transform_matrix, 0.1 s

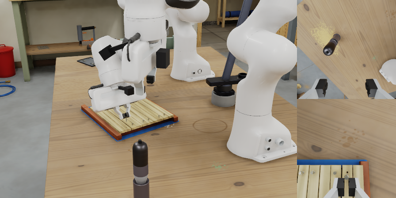R 444 169 73, -20 51 -83, 93 36 0, 6. L 438 542 330, 0 0 -100, -50 -86 0, 60. Camera 587 1299 625, -18 -90 -40, -98 21 -2
right matrix: -0.299 0.933 -0.200 0.444 0.779 0.360 0.514 0.169 0.552 -0.002 -0.834 0.073; gripper: 0.006
left matrix: 0.864 -0.503 0.000 0.438 -0.503 -0.864 0.001 0.542 0.000 -0.001 -1.000 0.330; gripper: 0.060

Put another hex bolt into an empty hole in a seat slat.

right matrix: -0.299 0.933 -0.200 0.444 0.779 0.360 0.514 0.169 0.551 -0.002 -0.834 0.072; gripper: 0.000
left matrix: 0.864 -0.503 0.001 0.438 -0.503 -0.864 0.001 0.542 0.000 -0.002 -1.000 0.330
